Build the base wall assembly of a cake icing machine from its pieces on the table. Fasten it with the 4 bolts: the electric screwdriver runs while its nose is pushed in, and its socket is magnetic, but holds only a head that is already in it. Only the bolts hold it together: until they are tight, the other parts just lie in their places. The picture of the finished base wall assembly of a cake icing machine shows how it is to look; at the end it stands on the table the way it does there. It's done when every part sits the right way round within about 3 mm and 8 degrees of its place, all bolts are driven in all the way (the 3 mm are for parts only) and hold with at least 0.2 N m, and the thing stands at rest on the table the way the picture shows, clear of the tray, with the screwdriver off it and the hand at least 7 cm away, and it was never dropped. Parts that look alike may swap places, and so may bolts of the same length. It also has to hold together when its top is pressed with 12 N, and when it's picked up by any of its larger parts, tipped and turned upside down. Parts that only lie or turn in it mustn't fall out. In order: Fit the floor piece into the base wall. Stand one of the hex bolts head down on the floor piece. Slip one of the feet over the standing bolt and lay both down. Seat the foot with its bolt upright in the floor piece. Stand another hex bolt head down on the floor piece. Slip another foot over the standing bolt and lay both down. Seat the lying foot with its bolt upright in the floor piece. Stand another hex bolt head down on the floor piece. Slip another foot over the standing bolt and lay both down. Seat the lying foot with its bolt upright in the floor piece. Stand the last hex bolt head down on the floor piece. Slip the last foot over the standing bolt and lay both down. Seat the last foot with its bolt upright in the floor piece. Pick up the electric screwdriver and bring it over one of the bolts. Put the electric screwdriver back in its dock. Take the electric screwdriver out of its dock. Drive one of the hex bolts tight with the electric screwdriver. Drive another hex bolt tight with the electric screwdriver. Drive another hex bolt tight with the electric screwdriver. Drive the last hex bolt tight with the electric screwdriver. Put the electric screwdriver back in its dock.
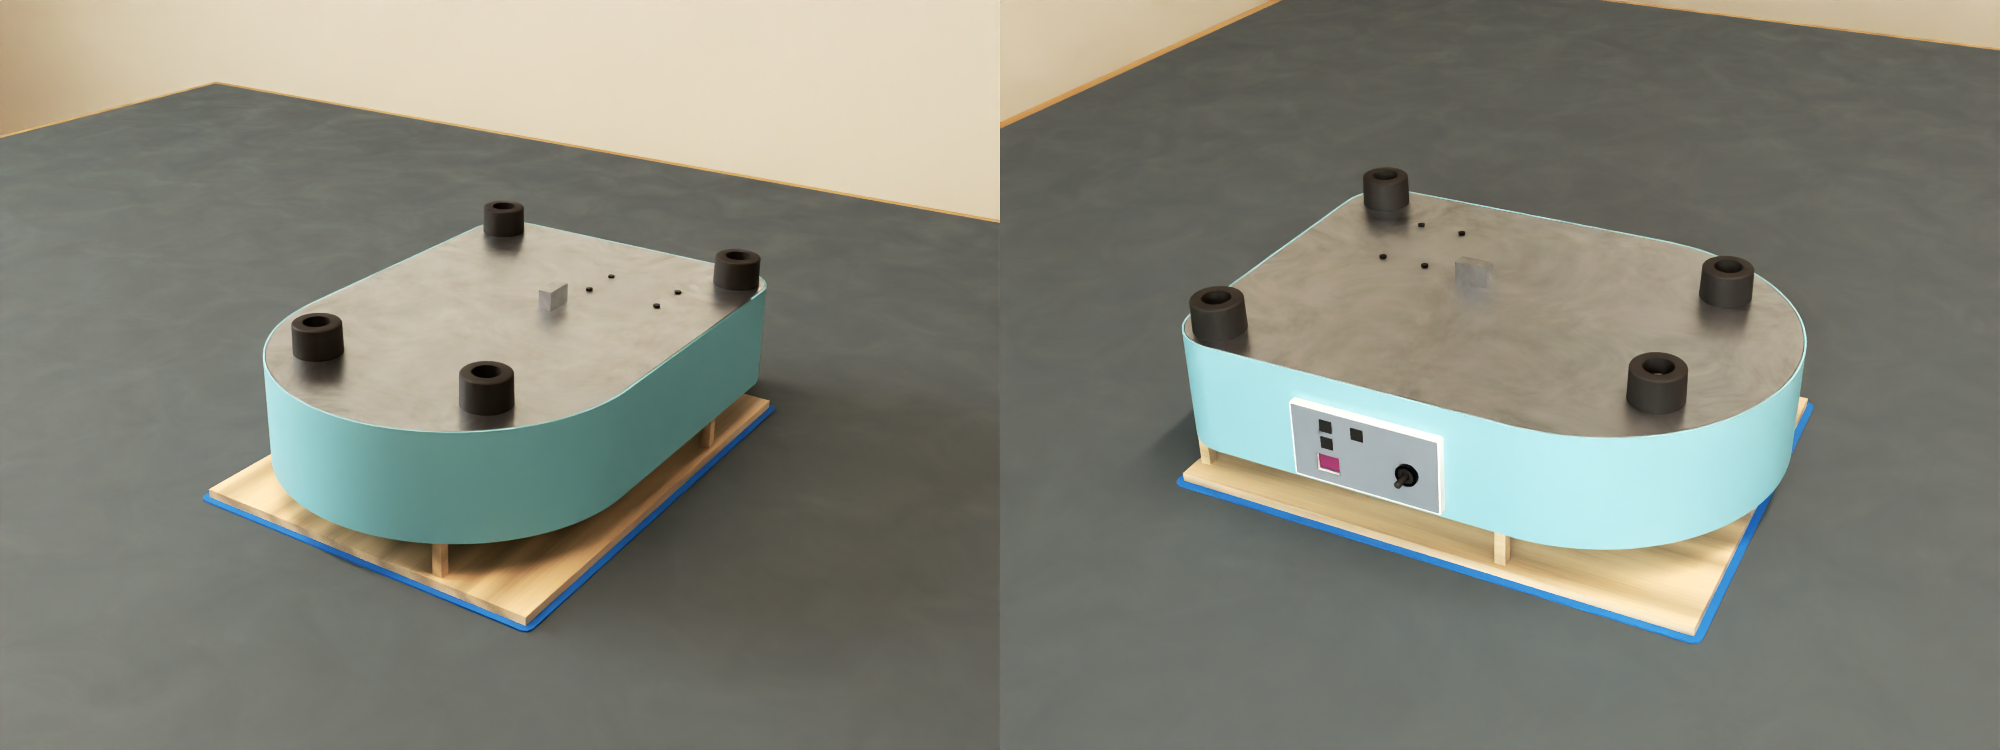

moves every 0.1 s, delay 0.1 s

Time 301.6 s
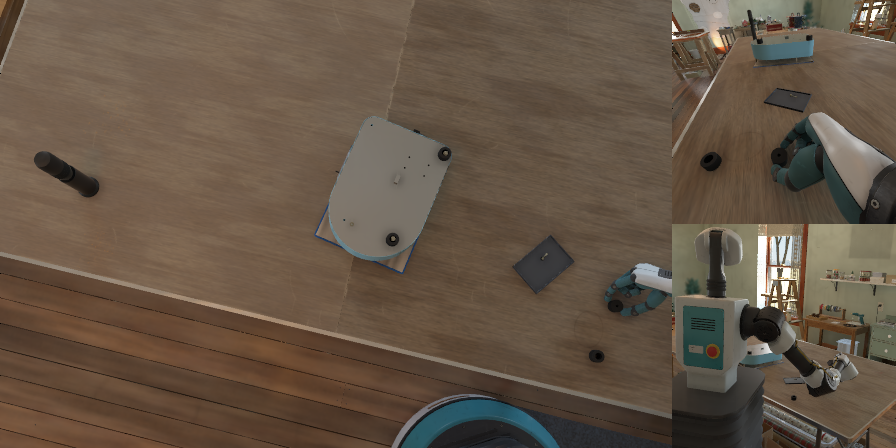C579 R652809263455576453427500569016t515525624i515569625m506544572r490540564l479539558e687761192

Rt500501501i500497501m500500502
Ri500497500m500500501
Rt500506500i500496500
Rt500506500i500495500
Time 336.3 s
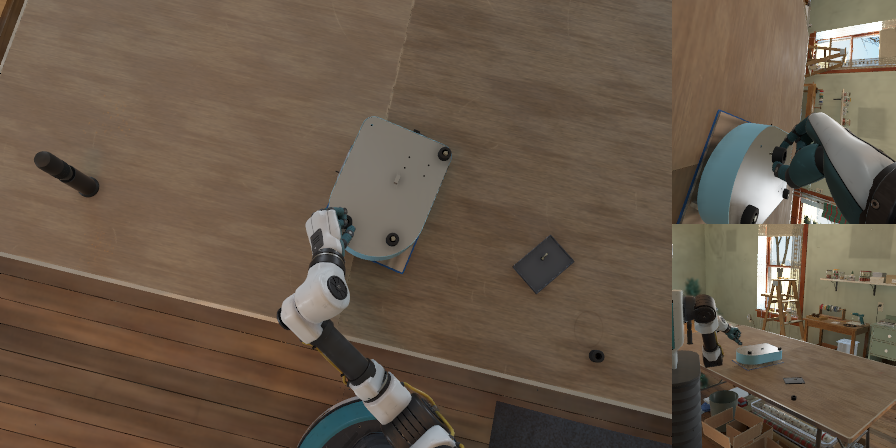C579 R505779302556573540441501581010t515530624i515566625m506545563r490543556l478541551e536770205

hold
R501498501501498500500
R504496507501495500500
R506494513500492500500
R507493517500490501500
R507492519500489501500
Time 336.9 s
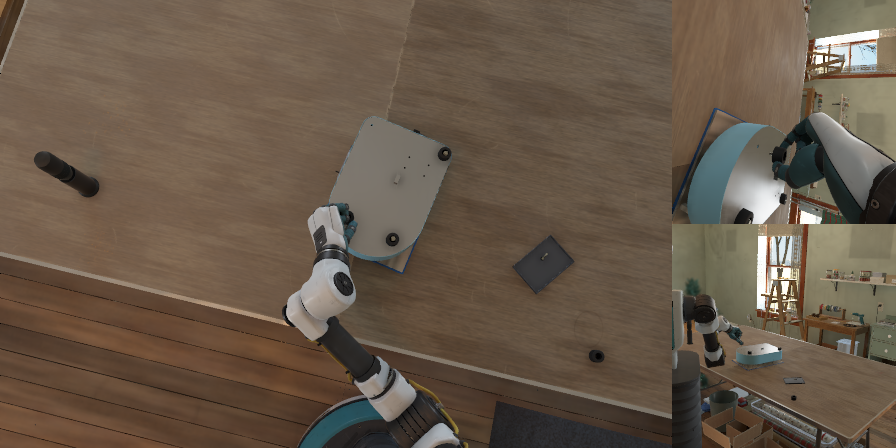C579 R506778304554573543438501578010t515530624i515566625m506545563r490543556l478541551e538770207

R507492520501489500500
R507492520501489500500
R507493520500488500500
R507492520500488501500
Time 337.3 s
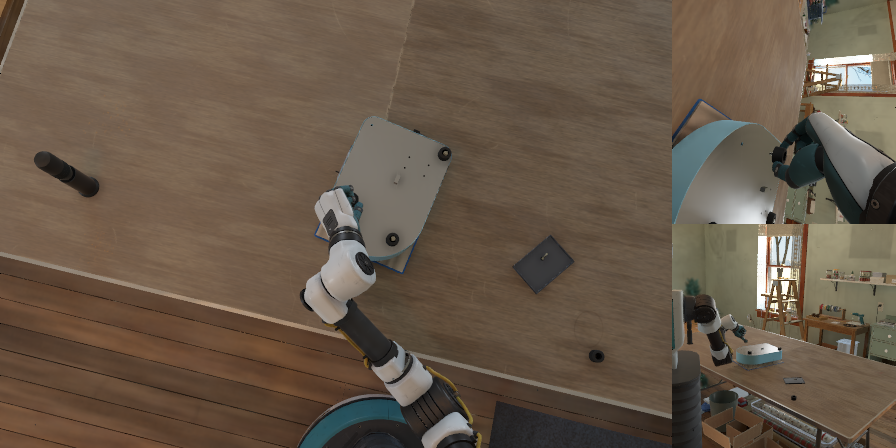C579 R508776314546573551425501566010t515530624i515566625m506545563r490543556l478541551e545767213

R507493520500489501500
R507493519500489501500
R508493519500488500500
R508493519501488500500
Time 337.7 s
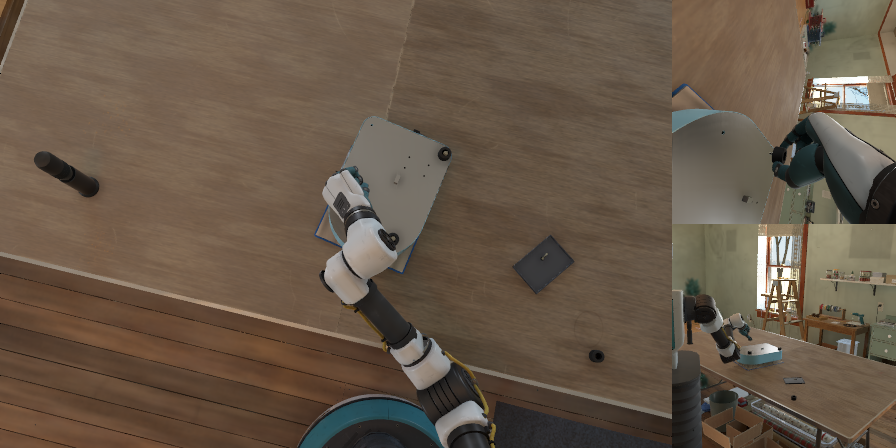C579 R510774322538573557417500555010t515530624i515566625m506545563r490543556l478541551e552763220

R508493520501488500500
R507493520500489501500
R507493521500489501500
R508494520500489500500t501515495
